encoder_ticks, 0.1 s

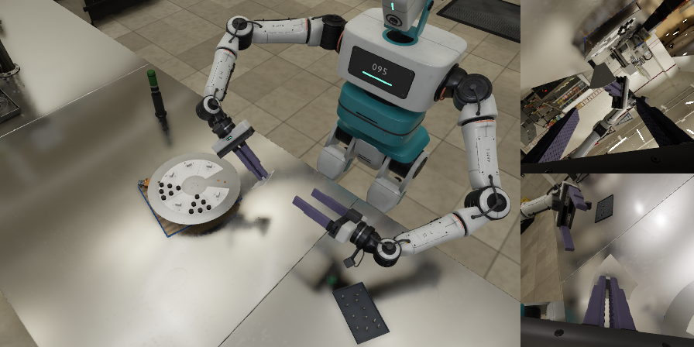R joints 95 44 -112 76 -27 61 -38, 520 -120 144, -9 77 -63, 67 -42 -61, 7. L joints 50 41 -64 74 -22 62 48, 511 48 171, 1 -100 0, 87 1 50, 100. Torso joints 321. Base. Camera 1085 381 1025, -49 -44 -76, -68 73 1
3123,2551,770,2912,1736,2744,1614,7,2614,2515,1320,2890,1799,2751,2595,100,321,0,0,2048

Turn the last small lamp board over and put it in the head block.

3161,2525,742,2884,1666,2783,1609,0,2613,2515,1320,2890,1799,2751,2595,100,321,0,0,2048
